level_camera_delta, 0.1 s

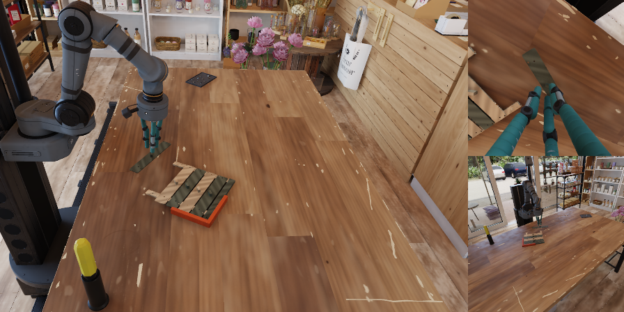R -246 747 1033, -10 99 4, -97 -10 24, 21. Base. Camera 802, 4 60 80, 100 -6 0

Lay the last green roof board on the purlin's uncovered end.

R495513502496495490500
